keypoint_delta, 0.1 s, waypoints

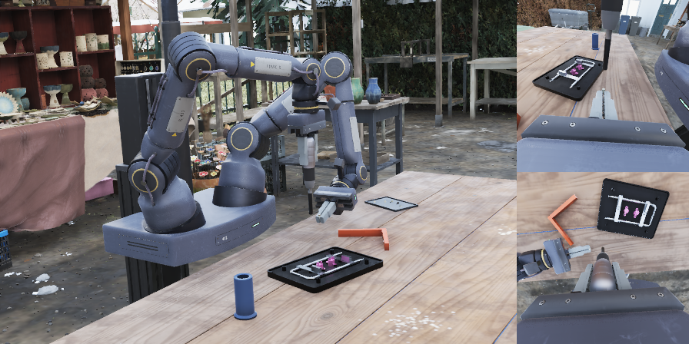R 110 337 1699, 0 100 -1, -58 -1 -81, 35. L 141 510 1748, -49 33 -81, -85 1 52, 2. Base. Camera 583, -1 21 98, 100 6 0

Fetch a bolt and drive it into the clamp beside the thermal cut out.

R500499499480500474520501531 L483508477503485493496486498 B500499500
